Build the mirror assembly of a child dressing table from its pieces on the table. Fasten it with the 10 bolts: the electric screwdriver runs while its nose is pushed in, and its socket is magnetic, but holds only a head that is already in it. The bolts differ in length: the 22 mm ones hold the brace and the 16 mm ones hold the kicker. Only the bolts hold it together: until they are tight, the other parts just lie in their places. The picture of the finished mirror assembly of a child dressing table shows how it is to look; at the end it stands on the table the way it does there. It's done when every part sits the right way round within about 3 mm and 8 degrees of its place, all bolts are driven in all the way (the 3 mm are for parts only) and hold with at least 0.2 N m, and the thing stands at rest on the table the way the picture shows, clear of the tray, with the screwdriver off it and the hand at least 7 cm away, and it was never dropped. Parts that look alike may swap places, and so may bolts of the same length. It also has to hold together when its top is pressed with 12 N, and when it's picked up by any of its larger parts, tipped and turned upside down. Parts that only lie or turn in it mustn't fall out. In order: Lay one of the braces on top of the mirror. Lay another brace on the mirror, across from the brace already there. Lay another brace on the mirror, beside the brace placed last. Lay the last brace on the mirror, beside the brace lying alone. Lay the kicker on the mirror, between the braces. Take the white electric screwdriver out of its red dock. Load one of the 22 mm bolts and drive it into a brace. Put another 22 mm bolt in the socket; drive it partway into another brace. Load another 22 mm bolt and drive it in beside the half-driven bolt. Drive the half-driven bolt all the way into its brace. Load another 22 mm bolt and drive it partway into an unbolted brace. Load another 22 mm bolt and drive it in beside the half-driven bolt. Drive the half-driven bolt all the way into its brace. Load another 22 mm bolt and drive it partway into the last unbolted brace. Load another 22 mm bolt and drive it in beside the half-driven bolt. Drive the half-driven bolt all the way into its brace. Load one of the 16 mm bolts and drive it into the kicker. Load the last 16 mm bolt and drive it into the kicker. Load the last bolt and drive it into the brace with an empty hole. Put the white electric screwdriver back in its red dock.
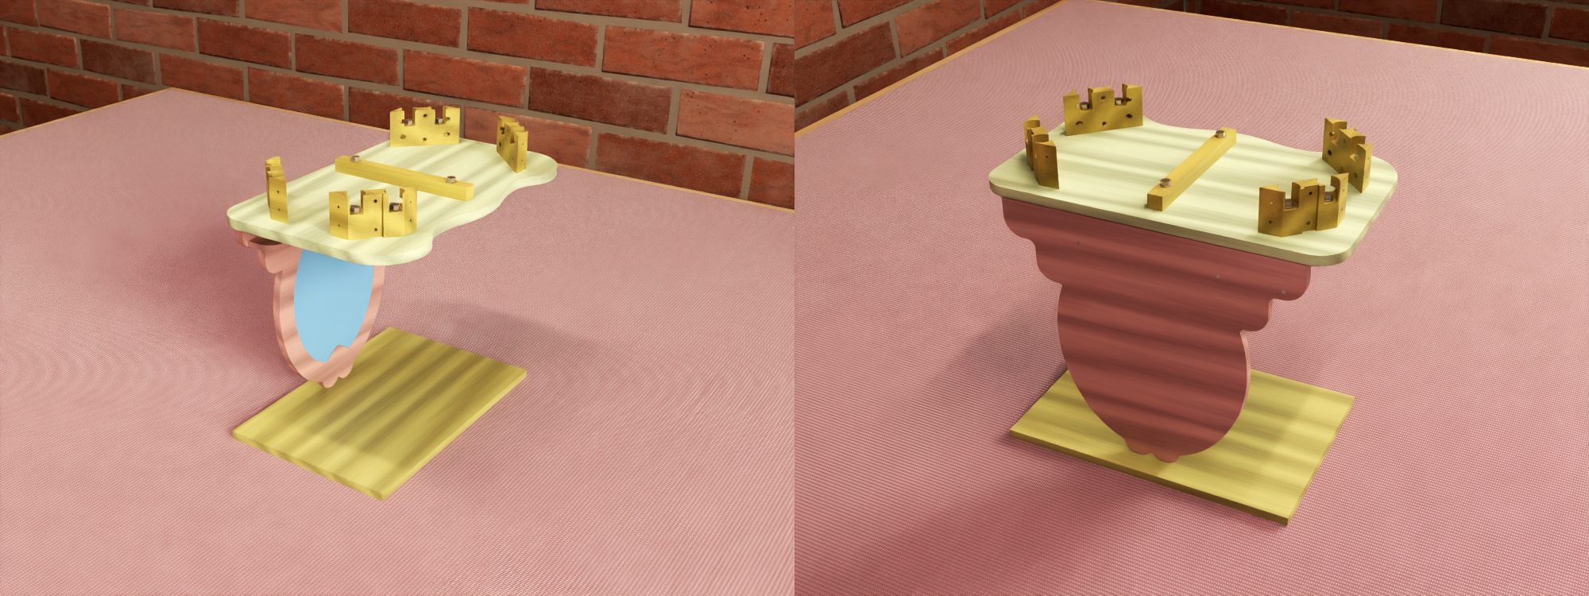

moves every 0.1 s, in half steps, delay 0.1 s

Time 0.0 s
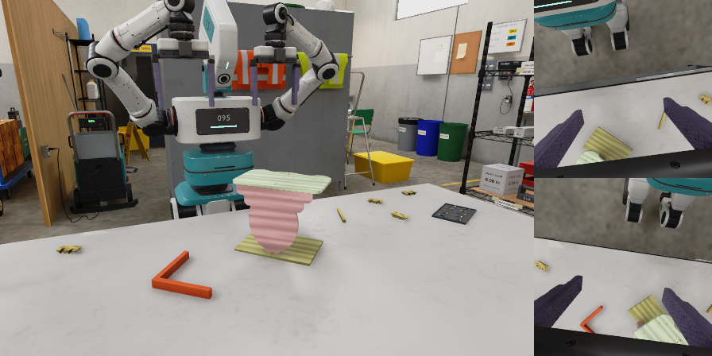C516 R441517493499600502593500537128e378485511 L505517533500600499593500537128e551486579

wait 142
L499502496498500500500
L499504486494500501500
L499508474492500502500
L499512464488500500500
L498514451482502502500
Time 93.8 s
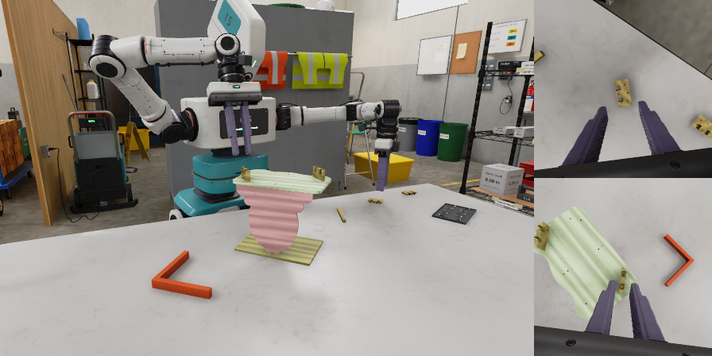C516 R483543456516593466407502463022e398485476 L597588532501600500548500588049e589530605

L500516502500498500500
L501526504500496500500
L501534504500496500500
L502538502500496500500
L502536500
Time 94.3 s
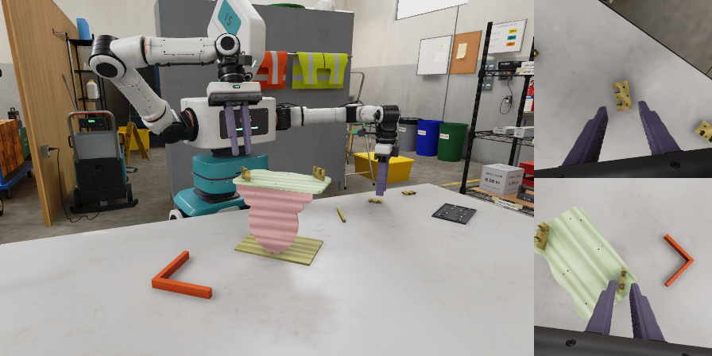C516 R483543456516593466407502463022e398485476 L597594533501600500546500589049e589532606

L500530500
L500524502
L500518502
L500510500
L498504500
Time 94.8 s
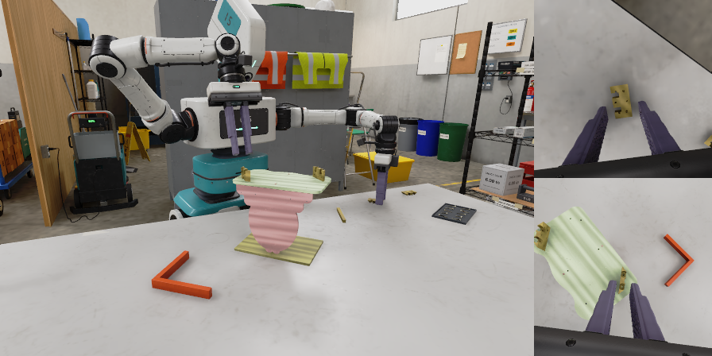C516 R483543456516593466407502463022e398485476 L598601533501600500545500589049e589535607

hold
hold
L500500500500500500460
L500500500500500500460
L500500500500500500460
L500500500500500500460
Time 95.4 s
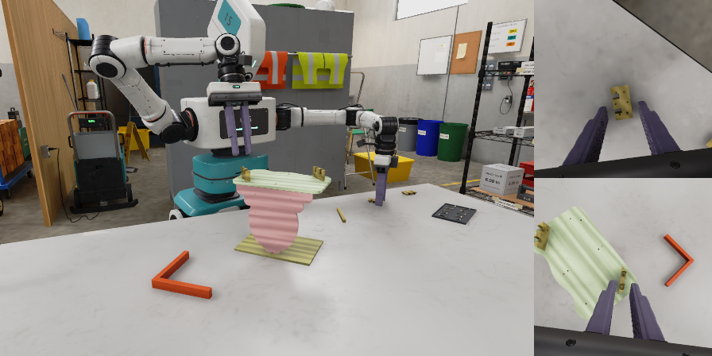C516 R483543456516593466407502463022e398485476 L597602533501600500545500589039e589535607

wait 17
R500500500500500500504
R500498502 L500496500
R504496507501500496500 L500490500
R515484522504502489500 L497472496e500484498
R524472538506506480500 L491452494498502502500
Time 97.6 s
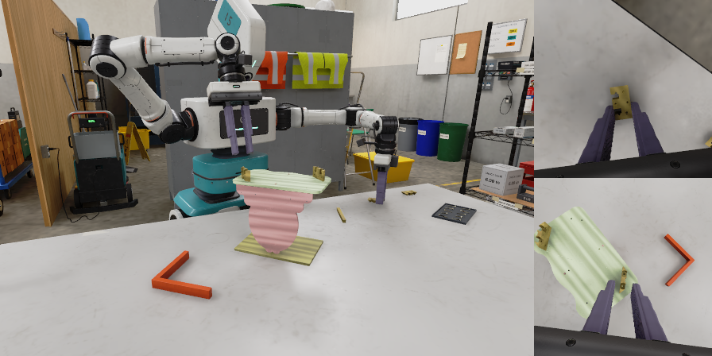C516 R483542457517593466407503463026e398485476 L598601533501600500545500589026e589535607

R535462554509508472500 L474440483495508507500
R543454563509508465500 L455436470492516512500
R546448566511508463500e479500516 L439434461489520515500
R546446568513508461500e483510507 L430436457487522517500e498482478
R547444570513508461500 L430436457487522519500
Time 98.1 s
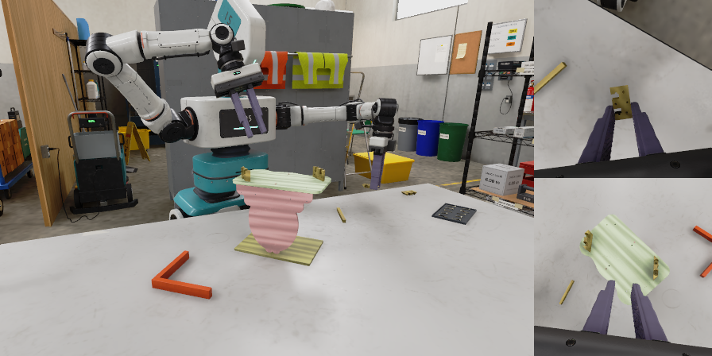C516 R493531471539587471409531471026e394484479 L588585527493600494554509584026e589530604

R546442568513508461500e494500499 L432436454487522519500
R547442570511506463500e501502496 L432438456487522517500
R544446567511506465500 L432438456485524517500
R535456554508506470500e505496503 L432438456485524519500
R524468540506504478500e507502495 L432436456487522519500
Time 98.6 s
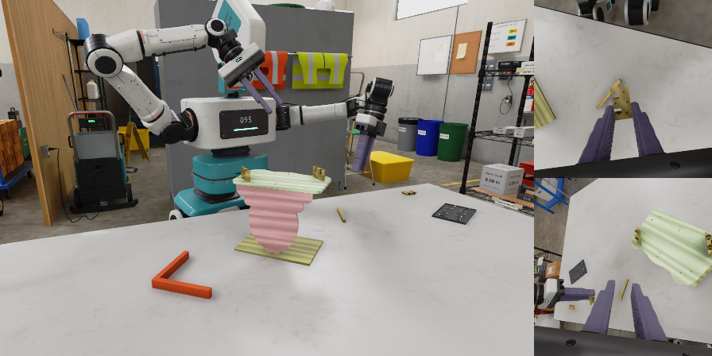C516 R505516490566572476425563483026e393484480 L570568514475596485568528568026e588526595

R514484520506502489500 L430434457487522517500
R505494507503500495500 L430432457485522517500
L430432457485522517500
L430432457487522517500
L428432457487522517500
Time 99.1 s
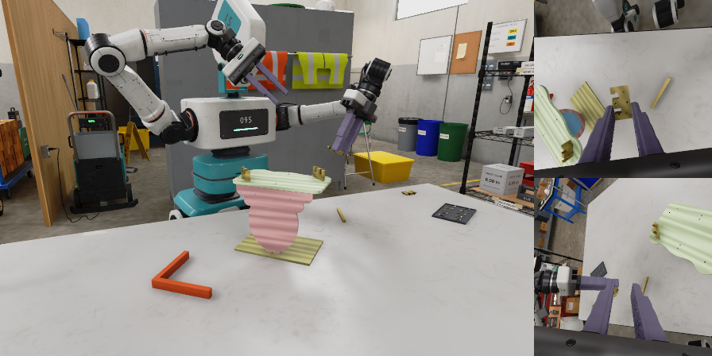C516 R508511496572565477431572487026e394484479 L551550502456588481574547548026e584522582

L428432457485522519500e473480448
L431434459485522519500
R502502500 L435438460485522517500
R505506497 L442444465487520515500
R511512496 L449452471490516512500
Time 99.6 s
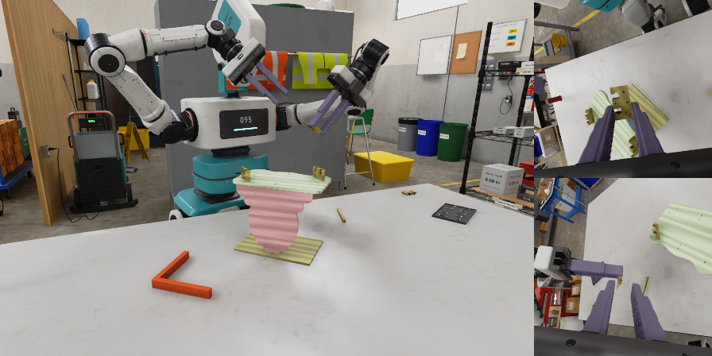C516 R508512496572565477431572487026e394484479 L532531490438577482573564524026e576517567

R521520494 L466468482494510509500
R529526490 L482484491497504505500
R531528492 L495494497498502502500
R525524493
R518516496
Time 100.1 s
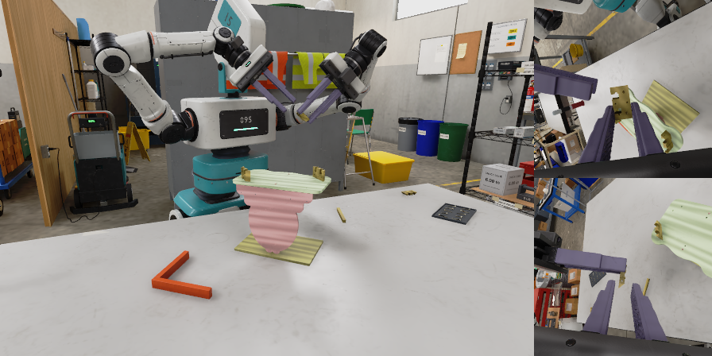C516 R514517494572565477431571487026e399484478 L524524486431571484570570514026e571515560

R508508498
R502502500
hold
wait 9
R502500500
R504502499
